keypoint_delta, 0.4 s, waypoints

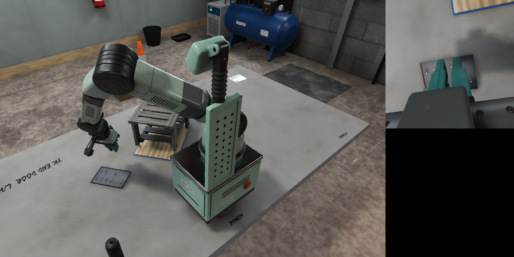R -345 741 830, 8 92 38, 97 0 -23, 11. Camera 1644, -1 61 79, 100 2 0

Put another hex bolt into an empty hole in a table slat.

R515601407511474546511474546
